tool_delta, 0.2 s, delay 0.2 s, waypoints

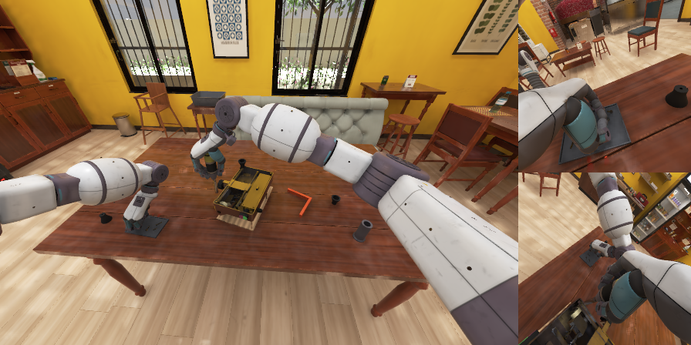R -179 402 515, 6 99 9, -100 6 0, 22, tips 22 31 152, 34 74 154, 9 73 154. L -524 648 460, -26 97 4, 10 -1 99, 0, tips 24 -48 133, 28 -65 135, 9 -56 79. Base. Head 0 38. Camera 661, 0 62 79, 100 0 0

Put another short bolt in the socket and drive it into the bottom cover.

R500500499500500500486t502521494i498487495m500494497 L501500494500500499500t500496498i500503499m500500500 B500500500 E499501
